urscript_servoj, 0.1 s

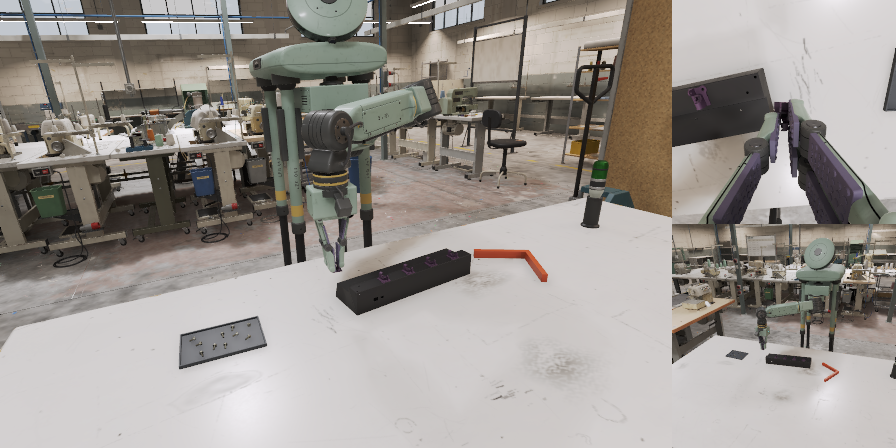R joints -15 110 99 82 68 84 -58, 746 -257 113, 0 -1 -100, -11 -99 1, 8. Torso joints 601. Base. Camera 1373 -503 429, -87 35 -34, 39 92 -6
servoj([-0.2653, 1.9271, 1.7241, 1.4369, 1.1923, 1.4690, -1.0205])
rq_move(238)
set_torso([0.601])
set_base([0.000, 0.000, 0.0000])

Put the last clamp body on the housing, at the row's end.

servoj([-0.3180, 1.9138, 1.7103, 1.4701, 1.2135, 1.4795, -1.2149])
rq_move(244)
